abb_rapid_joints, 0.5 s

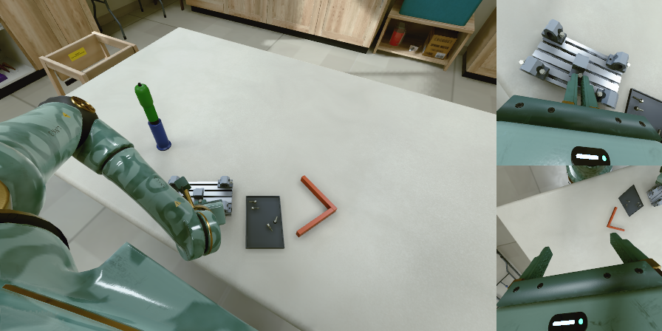R joints 133 45 -91 113 -101 127 -153, 369 -183 467, 1 0 -100, 0 100 0, 110. L joints 64 48 -119 127 53 -127 7, 339 302 35, 51 48 -72, 67 -74 -1, 8. Torso joints 337. Base. Camera 131 38 606, 53 31 -79, 50 -87 0
T_ROB_R: MoveAbsJ [133.4,44.8,-90.8,113.2,-101.3,127.4,-153.5], vmax, fine, tool0;
T_ROB_R: g_MoveTo 110.0;
T_ROB_L: MoveAbsJ [64.0,48.3,-119.3,126.7,53.1,-126.9,7.3], vmax, fine, tool0;
T_ROB_L: g_MoveTo 8.1;
Set_torso [336.8];
Set_base [0.0,0.0,0.0];

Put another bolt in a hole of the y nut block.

T_ROB_L: MoveAbsJ [64.0,48.2,-119.3,126.7,53.2,-126.7,7.2], vmax, fine, tool0;
T_ROB_L: g_MoveTo 23.1;
Set_base [0.0,-0.1,0.0];
